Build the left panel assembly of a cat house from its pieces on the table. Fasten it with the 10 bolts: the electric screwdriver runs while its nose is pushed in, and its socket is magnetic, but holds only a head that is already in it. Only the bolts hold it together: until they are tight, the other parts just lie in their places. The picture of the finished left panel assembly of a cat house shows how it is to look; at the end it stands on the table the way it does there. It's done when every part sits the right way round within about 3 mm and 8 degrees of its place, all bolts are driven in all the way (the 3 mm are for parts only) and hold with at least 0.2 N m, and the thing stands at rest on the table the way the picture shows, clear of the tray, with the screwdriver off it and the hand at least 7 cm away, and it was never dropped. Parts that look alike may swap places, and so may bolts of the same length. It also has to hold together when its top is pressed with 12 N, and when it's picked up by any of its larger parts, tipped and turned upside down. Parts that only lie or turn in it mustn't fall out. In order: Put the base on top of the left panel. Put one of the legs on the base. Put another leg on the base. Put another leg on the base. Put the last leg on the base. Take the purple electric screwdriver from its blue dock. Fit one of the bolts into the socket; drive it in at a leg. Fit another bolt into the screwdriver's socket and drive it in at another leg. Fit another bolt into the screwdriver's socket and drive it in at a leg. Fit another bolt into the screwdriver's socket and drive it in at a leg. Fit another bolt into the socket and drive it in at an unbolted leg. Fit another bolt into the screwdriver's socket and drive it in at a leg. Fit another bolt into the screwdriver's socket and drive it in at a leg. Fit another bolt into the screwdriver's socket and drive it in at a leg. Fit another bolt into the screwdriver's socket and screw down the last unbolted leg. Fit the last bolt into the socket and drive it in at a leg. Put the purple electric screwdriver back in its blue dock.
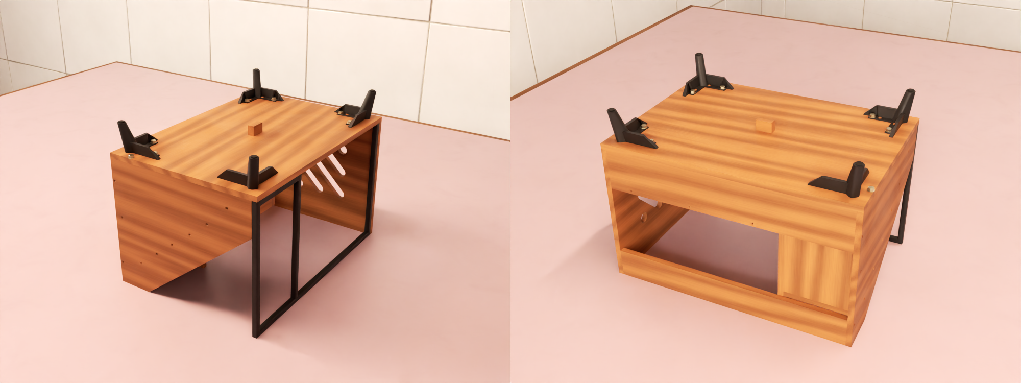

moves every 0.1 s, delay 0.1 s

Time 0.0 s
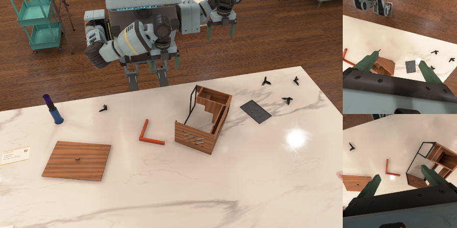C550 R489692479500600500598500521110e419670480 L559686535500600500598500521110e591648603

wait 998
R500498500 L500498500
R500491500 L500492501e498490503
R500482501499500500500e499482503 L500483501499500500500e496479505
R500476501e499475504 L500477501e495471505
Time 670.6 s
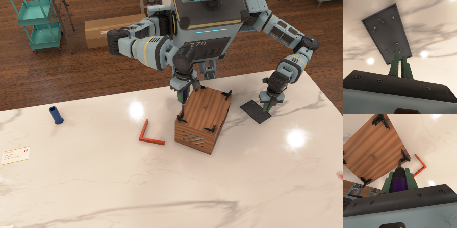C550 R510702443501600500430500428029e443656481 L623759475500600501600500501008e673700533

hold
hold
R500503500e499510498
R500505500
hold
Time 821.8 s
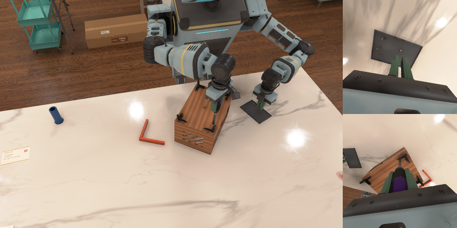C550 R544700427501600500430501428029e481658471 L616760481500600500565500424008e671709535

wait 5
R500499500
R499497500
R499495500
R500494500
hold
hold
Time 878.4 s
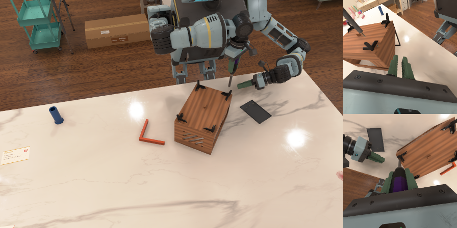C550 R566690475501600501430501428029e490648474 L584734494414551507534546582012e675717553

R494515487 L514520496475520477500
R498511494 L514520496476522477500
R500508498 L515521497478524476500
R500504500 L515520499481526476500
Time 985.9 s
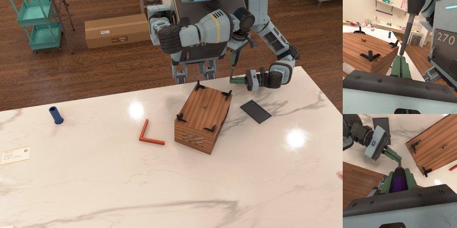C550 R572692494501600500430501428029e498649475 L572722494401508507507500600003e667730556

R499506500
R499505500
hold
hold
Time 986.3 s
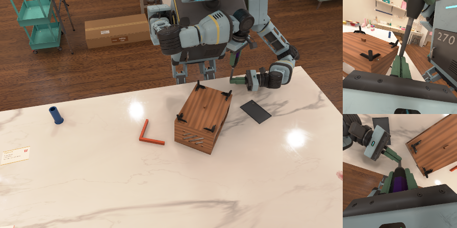C550 R572694494501600500431501428029e497650474 L572723494401508507507500600003e667730556

hold
hold
hold
hold
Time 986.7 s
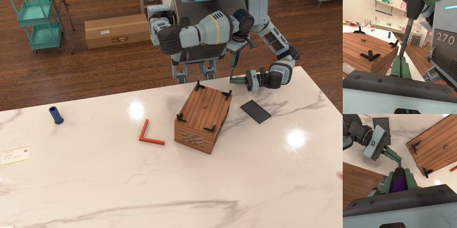C550 R572694494501600500431501428029e497650474 L572723494401508507507500600003e667730556

R500501500
R499499499
R499498500
R499498500
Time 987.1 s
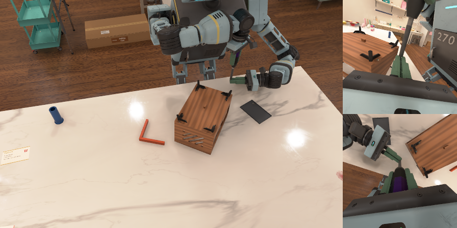C550 R572693494501600500431501428029e497649475 L572722494401508507507500600003e667730555

R500499500 L500499500
hold
hold
hold
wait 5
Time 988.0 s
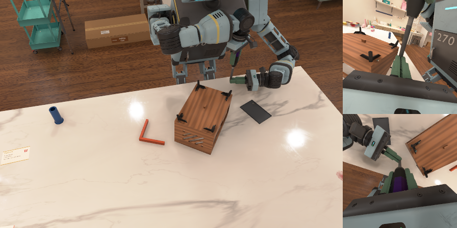C550 R572693494501600500430501428029e497649475 L572722494400507507507500600003e667730555

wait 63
L500500500499500500515
L500500500499500500506
L500500500500500500500
L500500500500500500497
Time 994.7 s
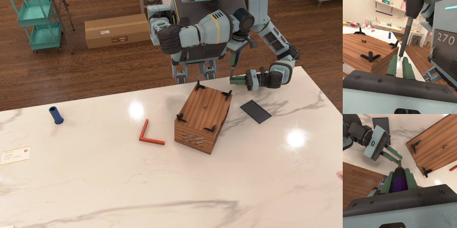C550 R572693494501600500430501428029e497649475 L572722494400507507507500600008e667730555

R500498500 L501500500
R500496500 L504500500
R499494500 L508501500500500499497
R495492500 L514504500499501495500
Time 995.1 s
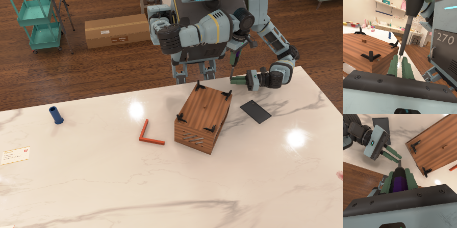C550 R572692494501600500430501428029e497649475 L573722494401508507507500600008e667730556

R488492499 L519509501497502489504
R477494497 L523517502494504480500
R467497494 L526524503491506472500
R457499492 L528529503489508466500
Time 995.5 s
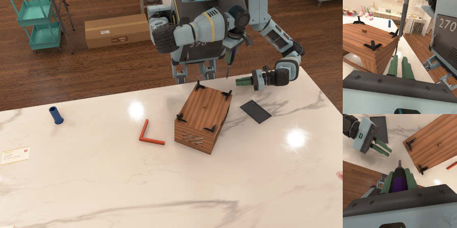C550 R563690493501600500430501428029e488648474 L583729495407535510513506599012e673721555

R452502491 L530532504489510462500
R453504490 L532533504489512459500
R459506490 L533532504490514459500
R471509493 L533531504492515459500
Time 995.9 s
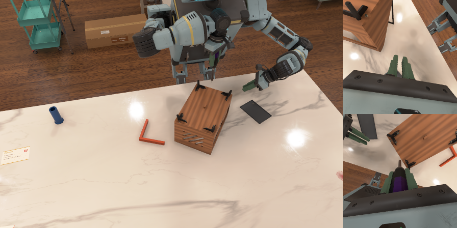C550 R545691489502600500430501428029e473651473 L595741497438577513531509595012e676713550

R482510496 L532528504494514460500
R492509498 L529523504495513465500
R498506499 L525518503496511471500e492495480
R501503500 L517513502498509479500e495491483
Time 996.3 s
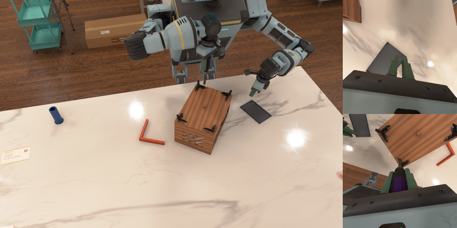C550 R538695487501600500430501428029e463655473 L608752498490599513551494586012e673710540

L510507501499506487500e497490487
L505503500500502494500
hold
L500500500500500500500
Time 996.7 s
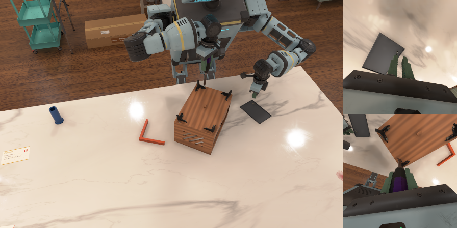C550 R538696487501600500430501428029e464656473 L612755499508599512554486583012e672706535

L499500501
hold
hold
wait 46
R499500500e498497501
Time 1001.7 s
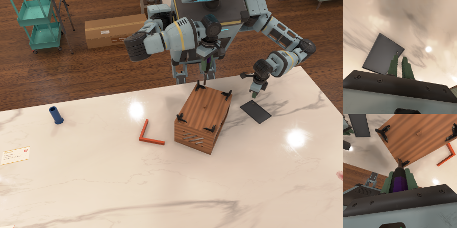C550 R538696487501600500430501428029e464656473 L612755499508599512555486583012e672707535

R498503501
R498506501 L500500500
R499508500
R500506499
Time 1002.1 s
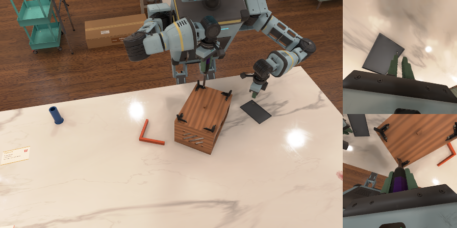C550 R538698488501600500431501428029e463657473 L612755499508599512555486583012e672706535

R500506500
R500504500
R499502500
R499501500
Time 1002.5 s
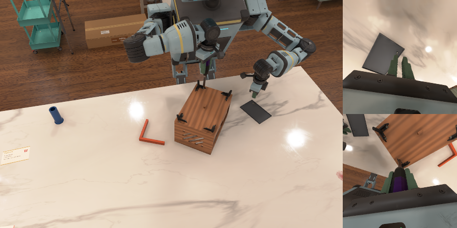C550 R538700487501600500430501428029e462658473 L612755499508599512555486583012e672706535

hold
hold
hold
R500500500
hold
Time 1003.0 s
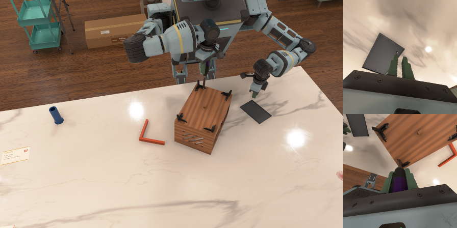C550 R538700487501600500430501428029e462658473 L612755499508599512555486583012e672706535

hold
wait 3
R500501500
R501503501
R501505501
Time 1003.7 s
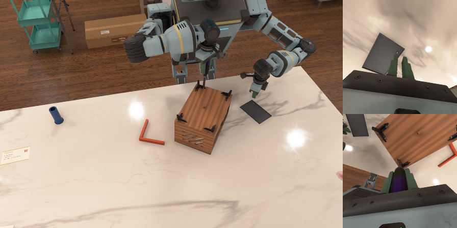C550 R538701487501600500430501428029e462658473 L612755499508599512555486583012e672706535

R500504500
hold
hold
hold
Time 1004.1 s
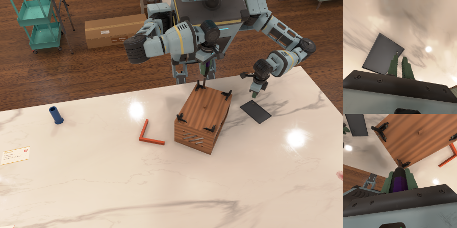C550 R538702488501600500431501428029e462659473 L612755499508599512555486583012e672706535

hold
R500503500e502509498
Le500501499
R500503500e500505499
Le500495501
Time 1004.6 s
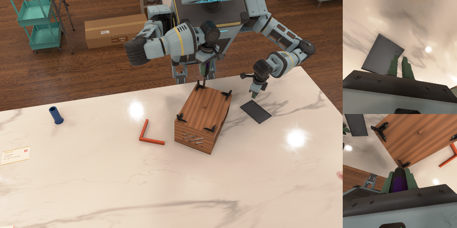C550 R538702488501600500430501428029e463661472 L612756499508599512555485582012e672707535

Re500505499
hold
hold
R500502500
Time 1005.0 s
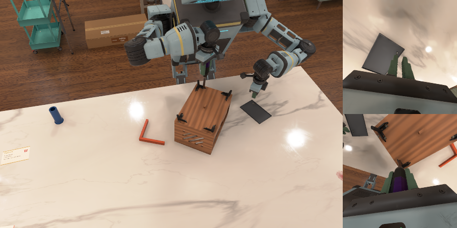C550 R538702488501600500430501428029e463661472 L612755499508599512555486583012e672707534

hold
hold
hold
hold
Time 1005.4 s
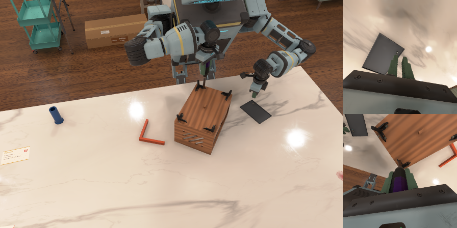C550 R538702488501600500430501428029e463661472 L612755499508599512555486583012e672707534

R500503499
hold
hold
R500503500
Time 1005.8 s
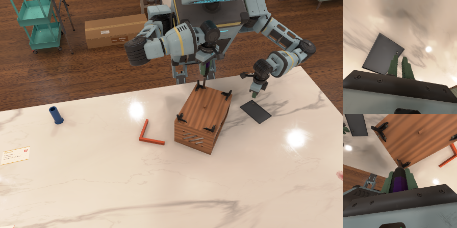C550 R538703488501600500431501428029e463661472 L612755499508599512555486583012e672707534

hold
hold
R500503500
hold
